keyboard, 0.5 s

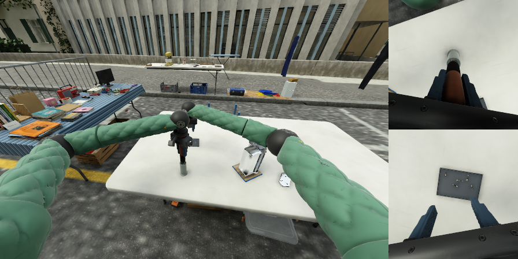R -44 534 763, -5 97 24, 94 -3 34, 66. L -65 504 512, 0 100 1, -79 0 61, 30. Base. Camera 681, 0 56 83, 100 0 0

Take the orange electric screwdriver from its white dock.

R> d9 r3 w32 k5 q33 l7 x41 L> a1 r49 x30
